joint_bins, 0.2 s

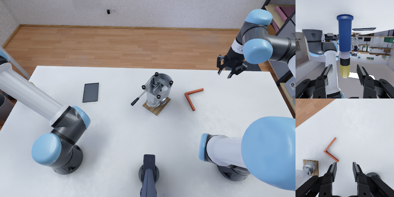R joints -13 -16 116 100 90 17, 448 -369 261, -1 0 -100, -50 -86 1, 40. L joints -65 50 72 32 77 0, 407 725 126, -21 -98 0, 98 -21 0, 60. Camera -91 2 850, 53 2 -85, 3 -100 0

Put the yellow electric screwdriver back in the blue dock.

done
